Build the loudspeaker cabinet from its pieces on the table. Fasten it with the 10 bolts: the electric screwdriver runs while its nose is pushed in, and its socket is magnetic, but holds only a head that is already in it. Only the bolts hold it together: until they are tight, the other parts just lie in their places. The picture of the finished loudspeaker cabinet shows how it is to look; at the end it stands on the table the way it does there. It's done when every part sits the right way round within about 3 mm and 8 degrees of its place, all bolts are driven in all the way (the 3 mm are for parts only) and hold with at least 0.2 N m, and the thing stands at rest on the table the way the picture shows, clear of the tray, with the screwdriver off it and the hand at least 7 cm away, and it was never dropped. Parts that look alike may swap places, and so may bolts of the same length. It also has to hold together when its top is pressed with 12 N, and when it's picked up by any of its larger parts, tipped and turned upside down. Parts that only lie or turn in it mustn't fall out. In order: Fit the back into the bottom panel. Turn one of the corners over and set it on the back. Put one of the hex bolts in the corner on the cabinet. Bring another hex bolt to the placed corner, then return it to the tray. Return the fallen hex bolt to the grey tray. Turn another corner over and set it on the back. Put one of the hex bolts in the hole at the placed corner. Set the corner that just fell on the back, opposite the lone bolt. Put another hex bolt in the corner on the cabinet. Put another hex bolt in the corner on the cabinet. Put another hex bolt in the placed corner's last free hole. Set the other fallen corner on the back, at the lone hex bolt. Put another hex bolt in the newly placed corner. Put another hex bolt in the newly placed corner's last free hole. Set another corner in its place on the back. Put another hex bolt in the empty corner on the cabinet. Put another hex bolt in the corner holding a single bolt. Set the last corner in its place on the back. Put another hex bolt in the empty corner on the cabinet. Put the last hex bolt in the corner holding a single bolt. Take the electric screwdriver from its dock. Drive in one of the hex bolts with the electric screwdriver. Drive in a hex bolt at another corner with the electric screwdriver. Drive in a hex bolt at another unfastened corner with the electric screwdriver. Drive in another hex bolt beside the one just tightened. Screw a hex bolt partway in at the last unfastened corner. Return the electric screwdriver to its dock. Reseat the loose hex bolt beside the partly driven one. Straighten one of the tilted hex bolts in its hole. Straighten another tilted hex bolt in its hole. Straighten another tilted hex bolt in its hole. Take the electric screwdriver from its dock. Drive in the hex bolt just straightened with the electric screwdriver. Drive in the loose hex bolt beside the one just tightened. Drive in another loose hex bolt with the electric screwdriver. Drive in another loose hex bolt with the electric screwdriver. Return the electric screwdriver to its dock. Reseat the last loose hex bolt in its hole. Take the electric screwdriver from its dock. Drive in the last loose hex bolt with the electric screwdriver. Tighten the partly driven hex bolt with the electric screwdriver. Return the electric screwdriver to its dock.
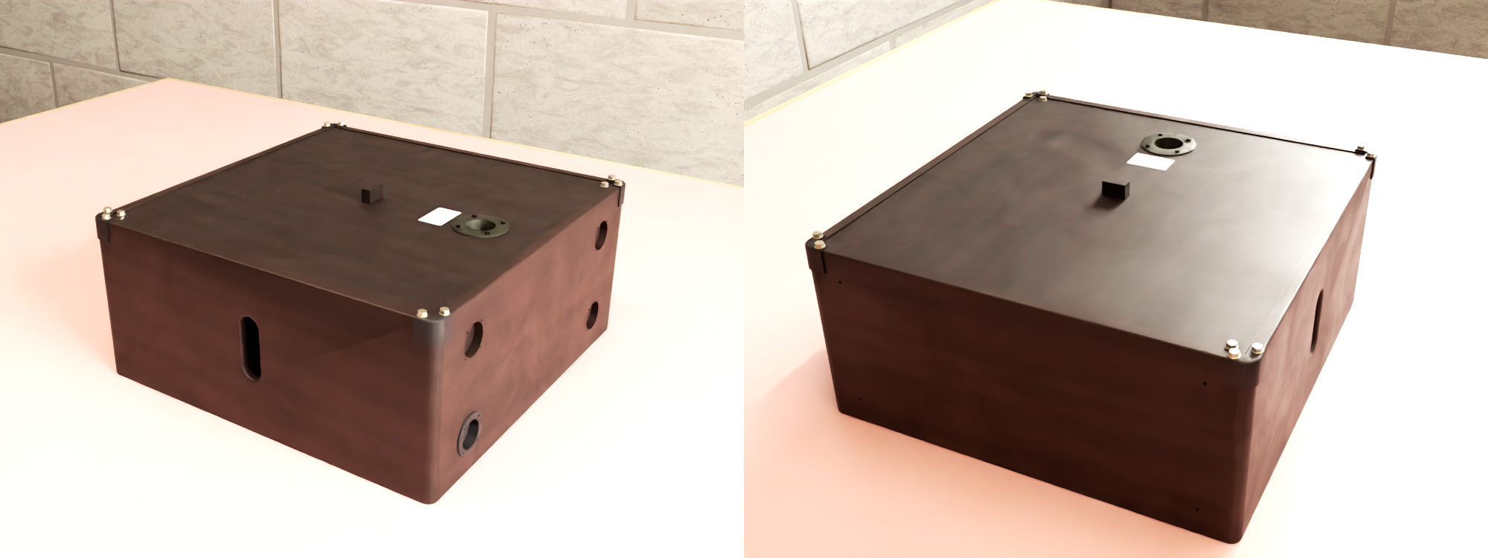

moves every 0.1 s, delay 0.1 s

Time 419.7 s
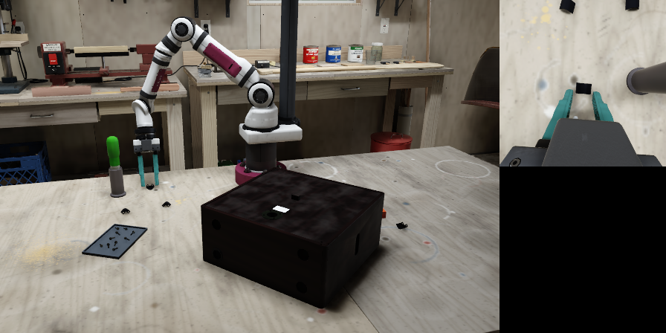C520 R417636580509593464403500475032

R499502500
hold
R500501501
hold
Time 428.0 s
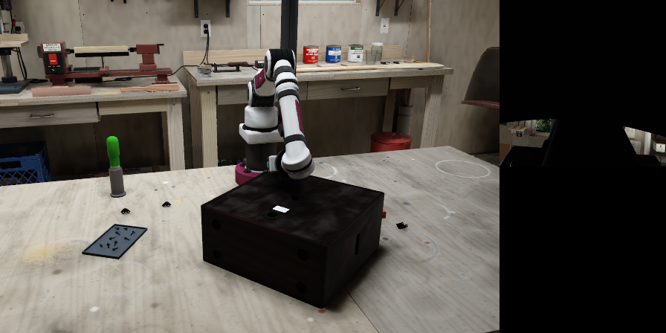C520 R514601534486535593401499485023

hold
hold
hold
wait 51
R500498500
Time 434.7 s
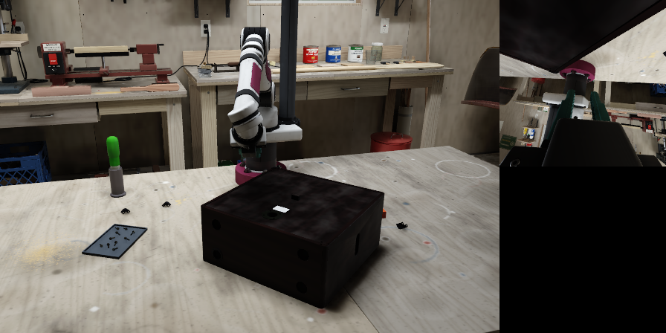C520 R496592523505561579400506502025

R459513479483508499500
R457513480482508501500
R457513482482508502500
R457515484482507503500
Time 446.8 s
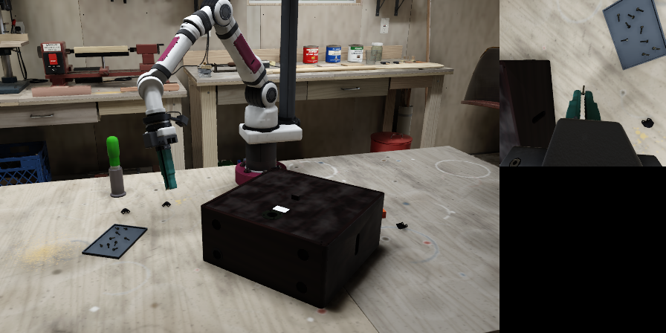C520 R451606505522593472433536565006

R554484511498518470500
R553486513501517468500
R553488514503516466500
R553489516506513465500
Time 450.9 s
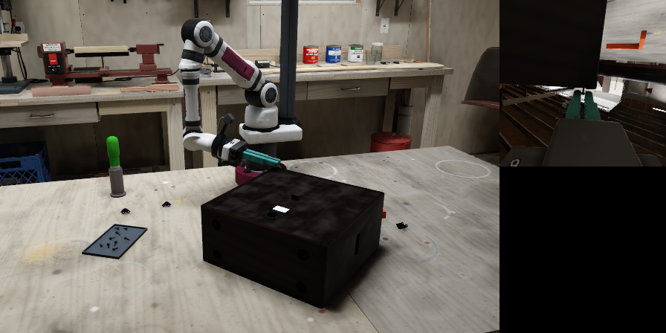C520 R516599529592518466535502594006

R500502500500500501500
R501502500
R500500500500500500500
hold
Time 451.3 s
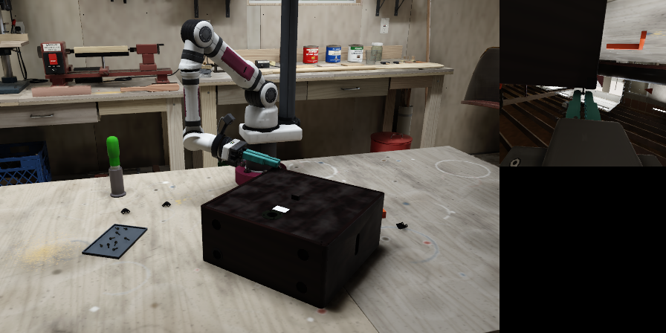C520 R516599529592517465535502594006

hold
R501500500
hold
R500500500
hold
R500500500500500501500
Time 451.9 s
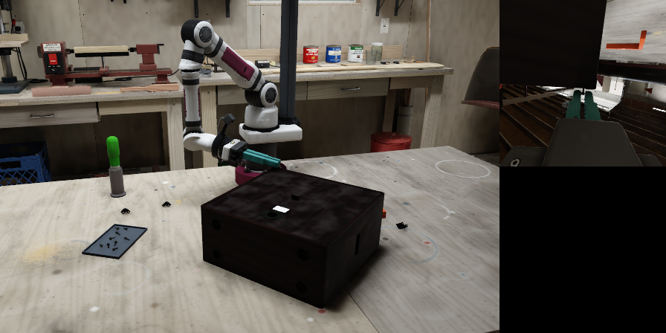C520 R516599529592517465535502594006

R501500501
hold
R500501500
hold
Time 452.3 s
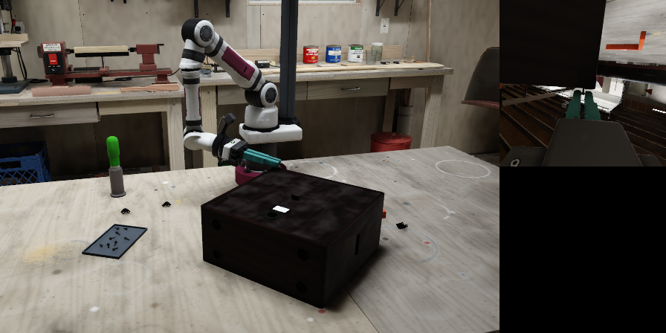C520 R516599529592518465535503594006

R500502500
hold
R501503500
hold
R500500500500500500500
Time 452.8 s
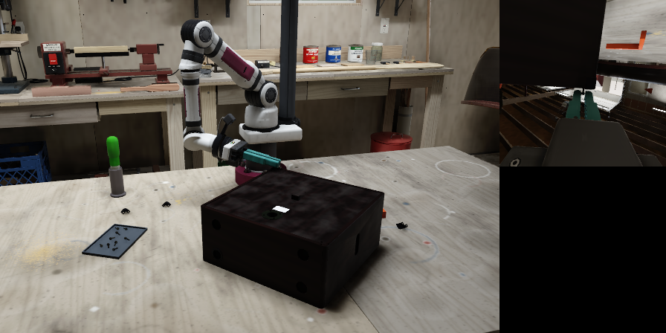C520 R516599529592517465535503594006

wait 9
R501500500500500501500
hold
R500499500
hold
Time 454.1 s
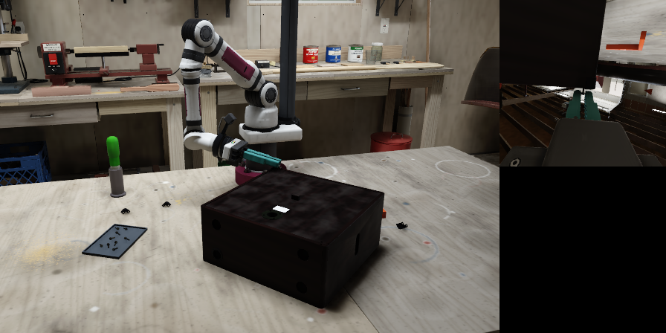C520 R517599529592518465535503594006

R500500500
R500501500
hold
R500501500501500500500
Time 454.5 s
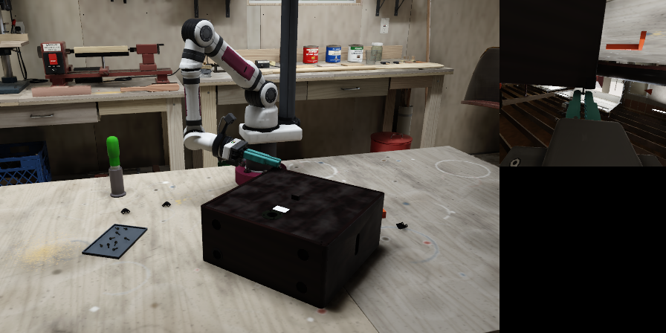C520 R517599529592518465535503594006

R500502500
R500503500
R500500500
hold
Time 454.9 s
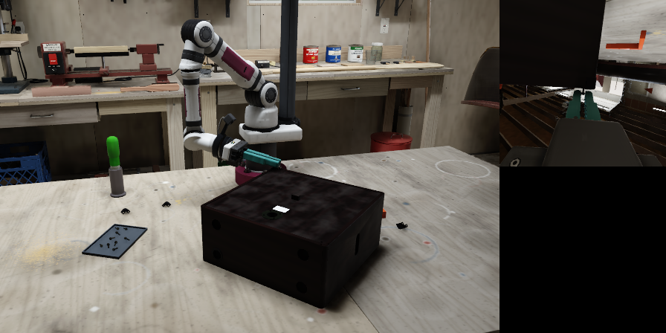C520 R516599529592517465535502594006

hold
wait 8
R500499501
R500500501
hold
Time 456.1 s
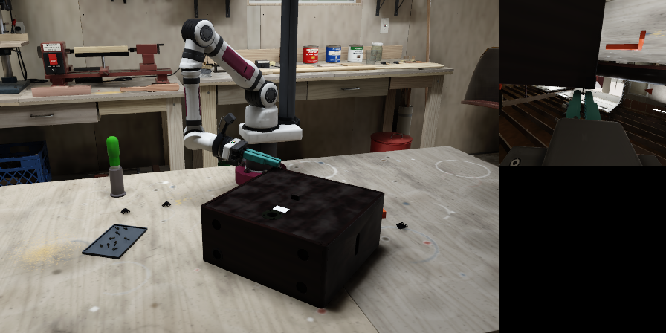C520 R517599529592518465535502594006

R499501499
hold
R500501500
R500502500
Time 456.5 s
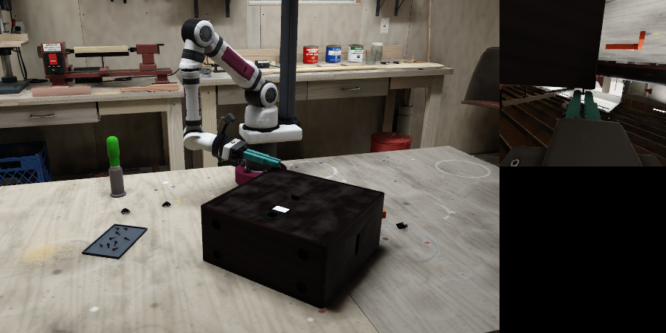C520 R516599529592518466535502594006

R500503500
R500503500
R500502500
R500502500
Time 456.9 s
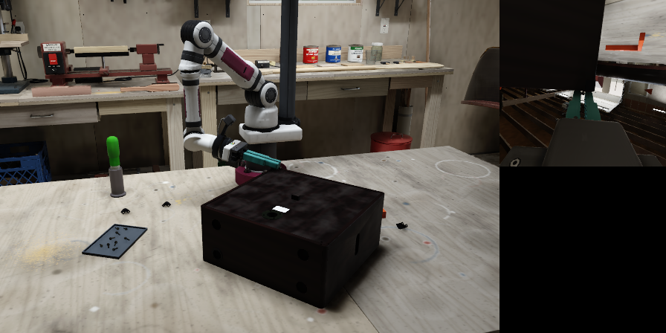C520 R516600529592518465535502594006

R500502500
R500502500
hold
R500500500
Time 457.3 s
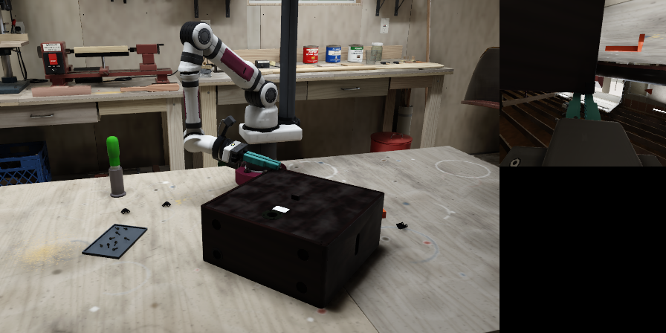C520 R516601529592518465535502594006

hold
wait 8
R500500500500500500514
hold
R500500500500500500505
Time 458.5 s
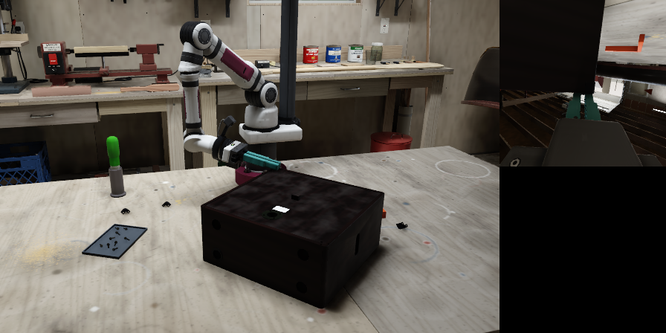C520 R516601529592518465535502594006

hold
hold
hold
hold
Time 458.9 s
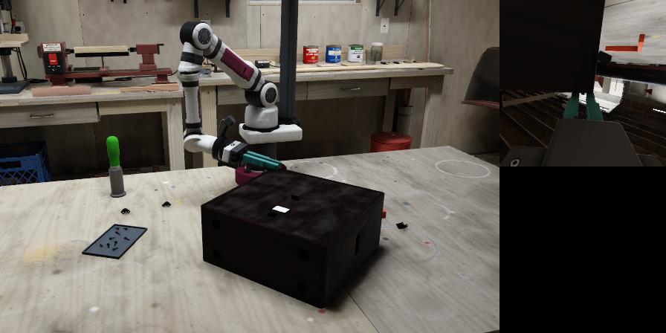C520 R516601529592518465535502594011

hold
hold
hold
hold
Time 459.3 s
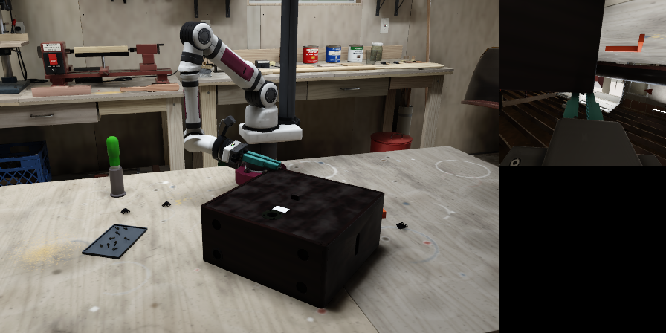C520 R516601529592518465535502594011

hold
hold
hold
hold
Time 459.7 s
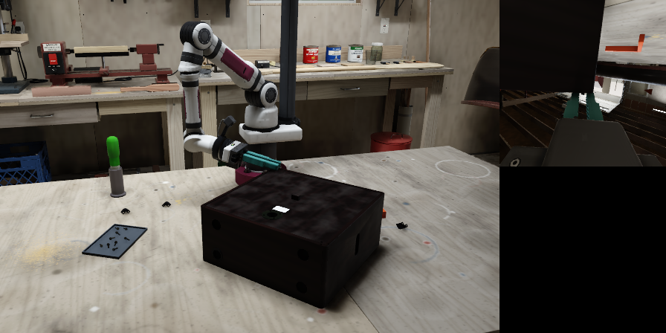C520 R516601529592518465535502594011

hold
hold
hold
hold
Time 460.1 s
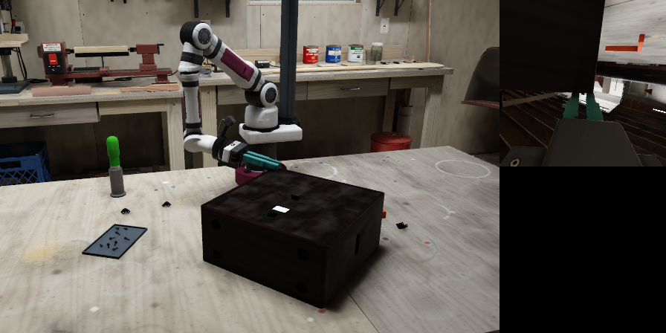C520 R516601529592518465535502594011

hold
hold
hold
hold
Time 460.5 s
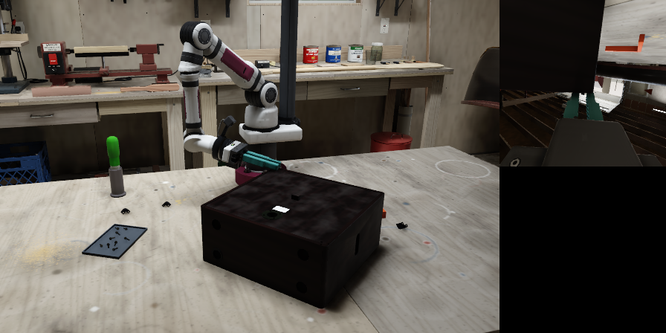C520 R516601529592518465535502594011

hold
hold
hold
hold
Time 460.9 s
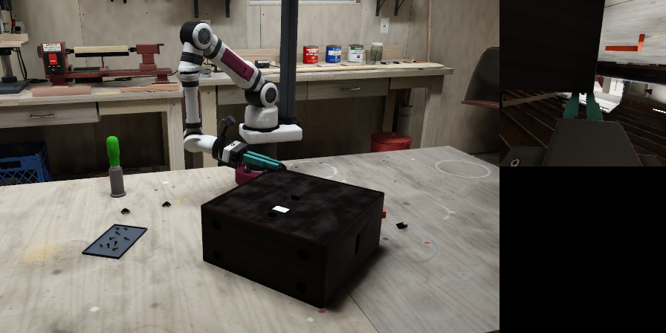C520 R516601529592518465535502594011

hold
hold
hold
hold
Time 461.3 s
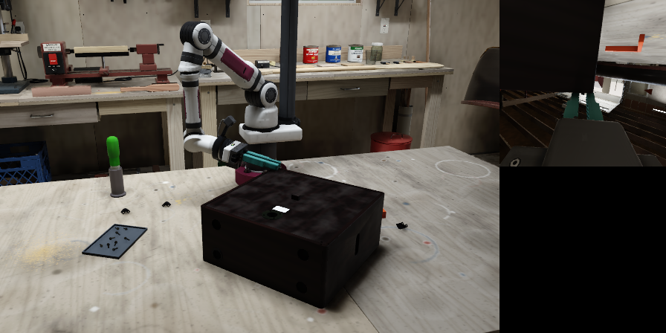C520 R516601529592518465535502594011

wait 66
R500499500
R499496501
R499492502
R499488502
R500484501500500500503
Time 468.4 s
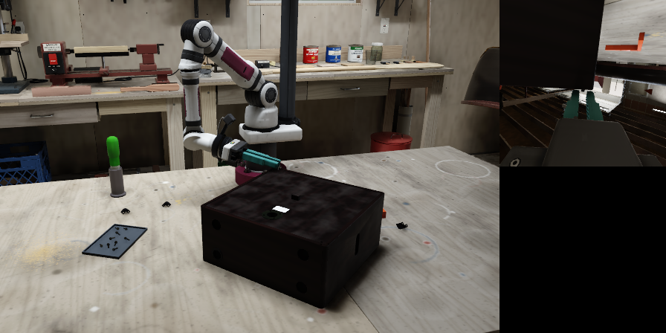C520 R516599530592519465535502594011

R500481501500499501500
R500476503501498505497
R500469505502496510500
R500466507503493516492
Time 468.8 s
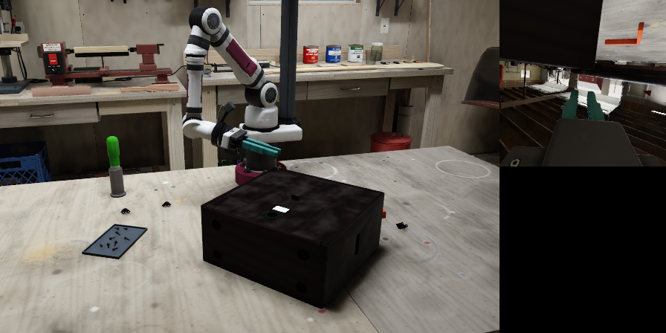C520 R516591530592523467534503594008

R501467511505490522500
R501478513506489525500
R500497513505488525500
R500519512505489523500
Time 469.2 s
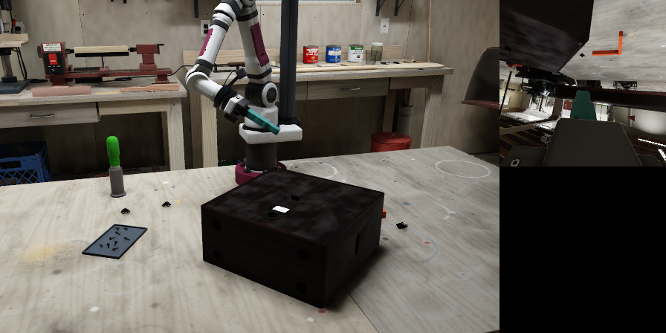C520 R516578535583553480520505598000

R499537509504491518500
R499547507503493513500
R499551506502496510500
R499552504501497508500
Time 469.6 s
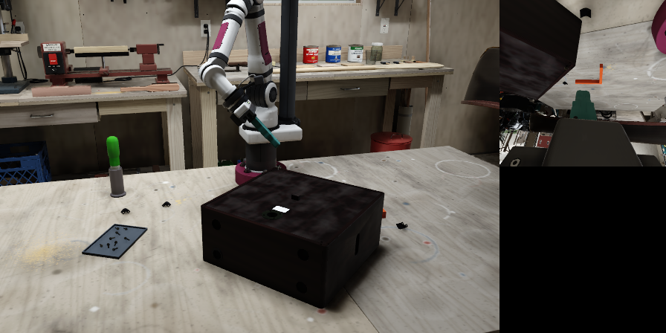C520 R516592539567574495505502600000

R499552503501498506500
R499549503501499505500
R499545502500499504500
R498538501500499504500
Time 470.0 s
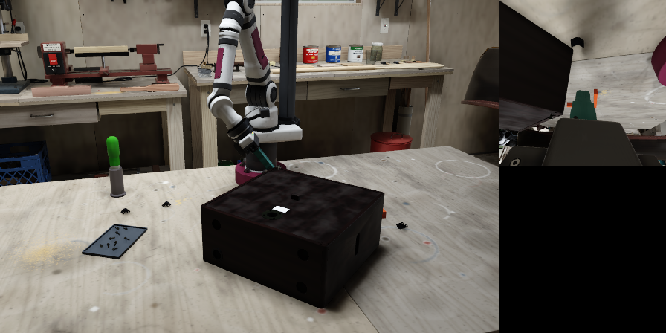C520 R516615541561579499501500600000

R499527501
R499515501500500503500
hold
hold
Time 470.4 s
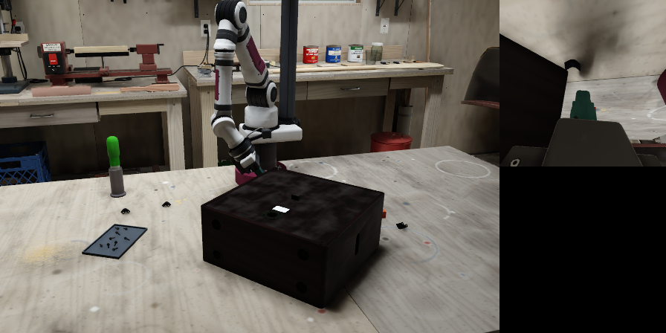C520 R515627541558582501500499600000

R500500500499500500500
hold
hold
hold
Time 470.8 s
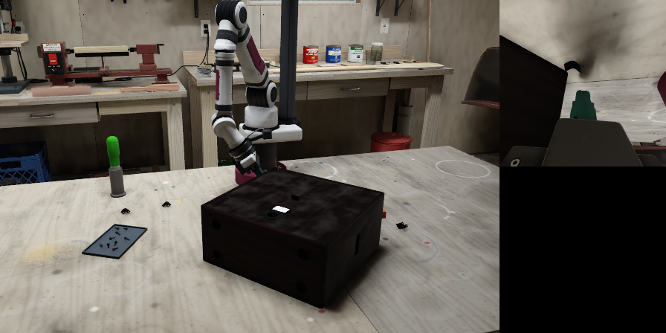C520 R515627541557582500500500600000

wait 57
R500502500
R500504499
R500508500
R500512500
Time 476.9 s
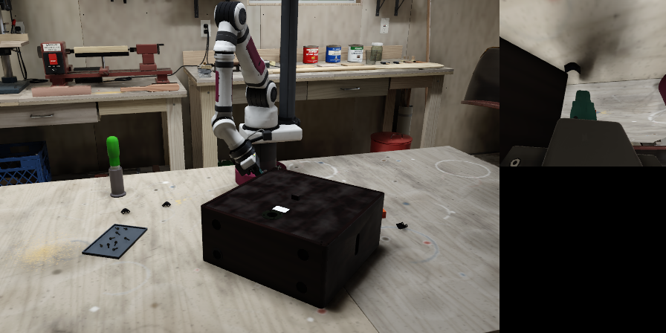C520 R515629541557582500500500600000

R501513500
R501512500
R500509500
R499507499
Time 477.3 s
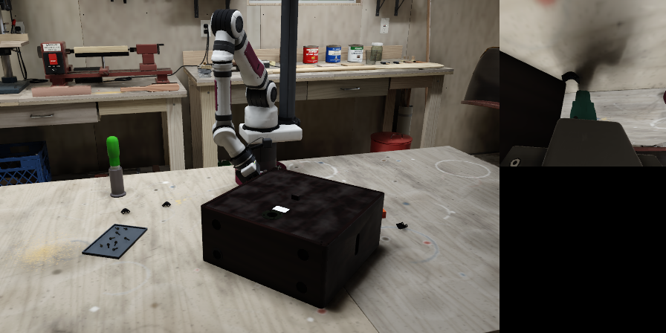C520 R516634541558582500500500600000

R497504498
R494501497
R493500496
R493500495
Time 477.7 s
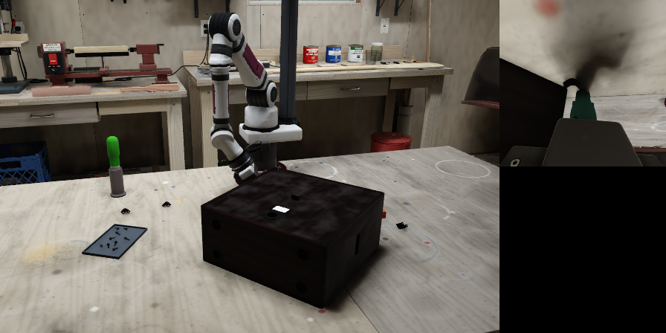C520 R514636540557582500500500600000

R491500494
R488500493
R486500492
R485499491
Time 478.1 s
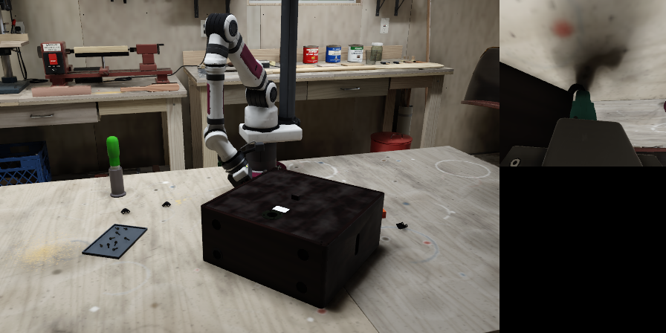C520 R509636538558582500500500600000

R484499491
R484500492
R485501492
R485501491
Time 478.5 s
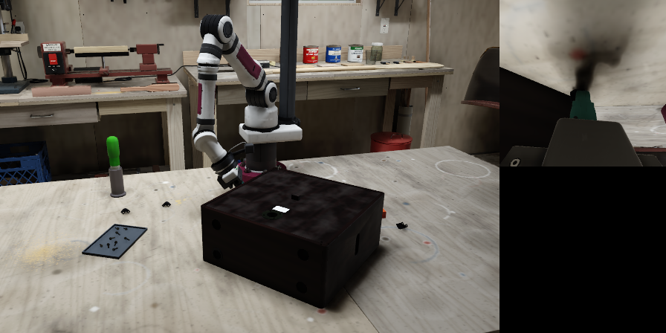C520 R503635534558582500500500600000

R484502490
R484502490
R484503491
R485502492
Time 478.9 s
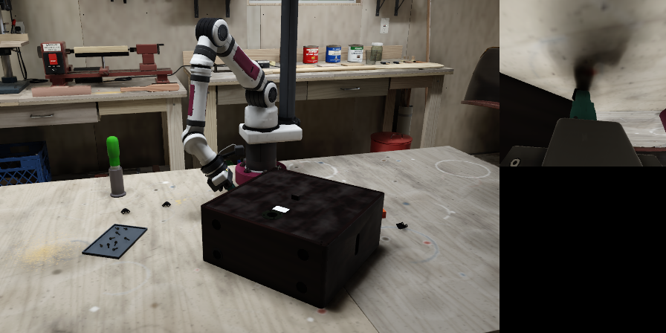C520 R496636530558582500500500600000

R484501491
R485500491
R485499492
R484498491
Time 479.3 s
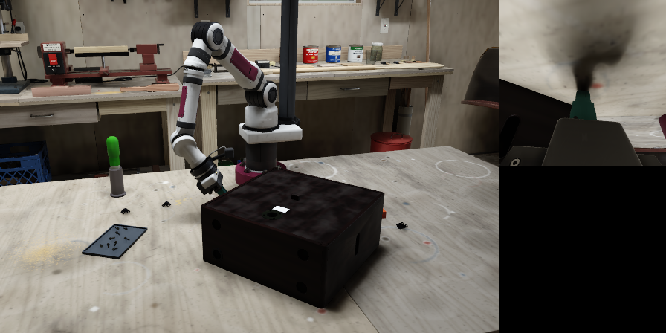C520 R490636526558582500500500600000

R485499491
R486500491
R488499492
R491497494
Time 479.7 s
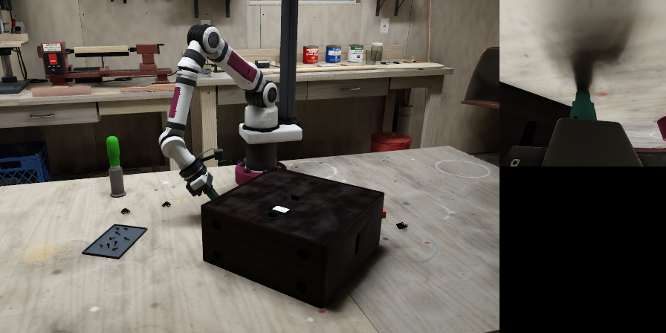C520 R483635522558582500500500600000

R498493499
R506489503
R509488504
R507491504
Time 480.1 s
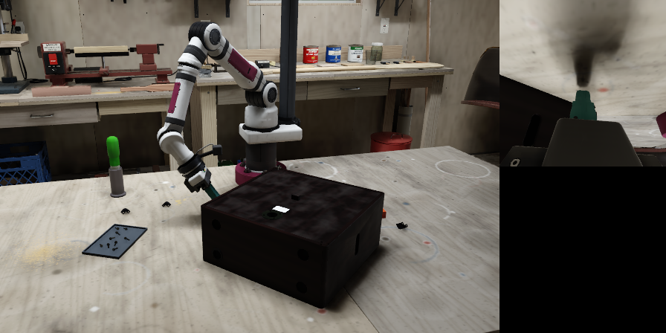C520 R483632522557582500500500600000

R504495503
hold
hold
hold
hold
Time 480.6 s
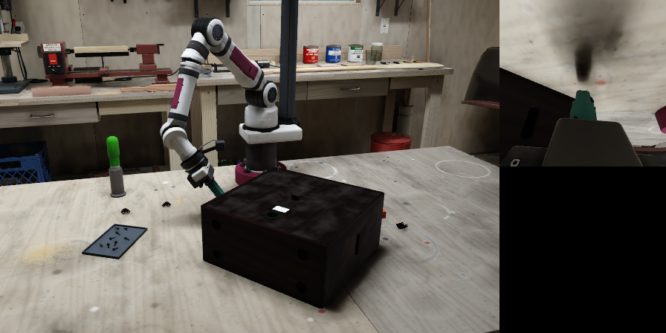C520 R485630523557582500500500600000

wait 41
R500500500500500500514
R501499500498497500506
R501498500496494501510
R503496501491487503500
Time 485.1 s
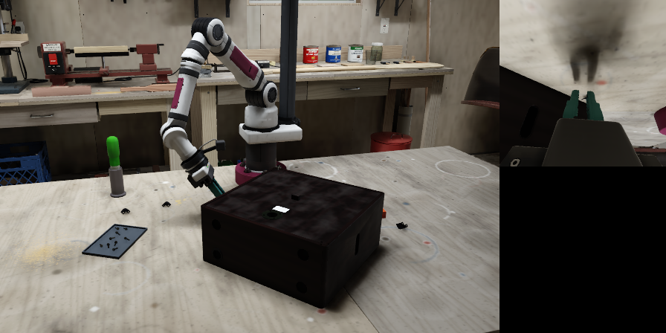C520 R485630523557582500497502600008

R505495501486480504516
R506496501482475504500
R507498502480472505509
R507499503480470505500
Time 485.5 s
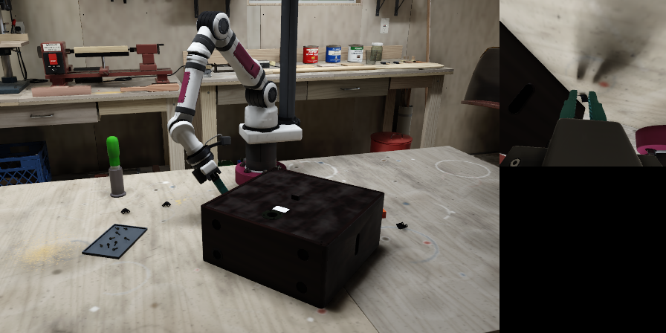C520 R487628524552585498466523591025

R507499502481469506505
R507499502481469506500
R506499502481469506500
R507500503482469506500
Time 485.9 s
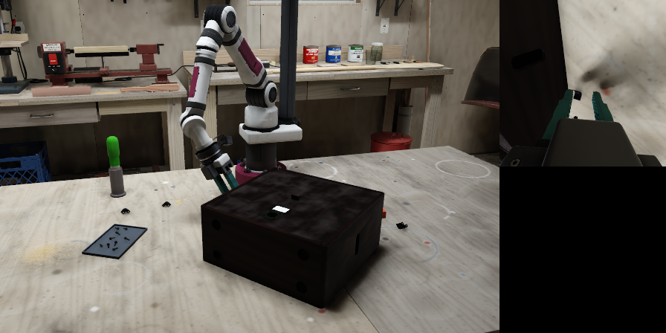C520 R490628525546589495428541556031

R507501503483468507500
R507501503483468507500
R507502503483468507500
R507502503484467507500
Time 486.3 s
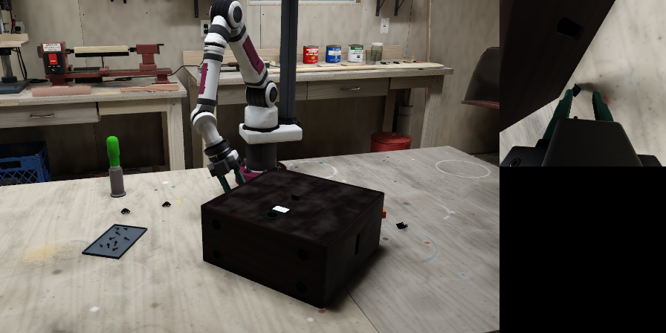C520 R493628526540591492409540505031

R507501503485467508500
R507502503485468508500
R507502503485468508500
R506503503486469508500
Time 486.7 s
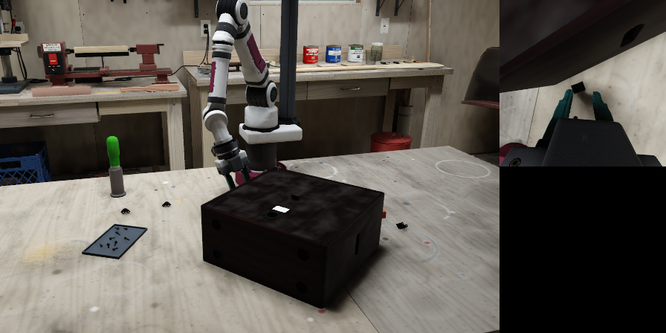C520 R496629527533594488415524453031

R506504502488471507500
R505504502491477506500
R504504502494485504500
R502502501496492502500
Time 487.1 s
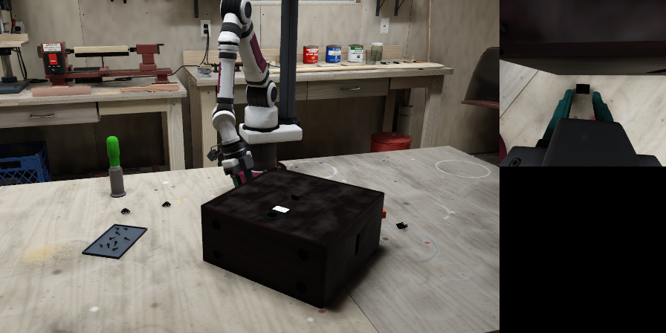C520 R499631529529595485438507422031

hold
R500500500
hold
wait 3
R500501500
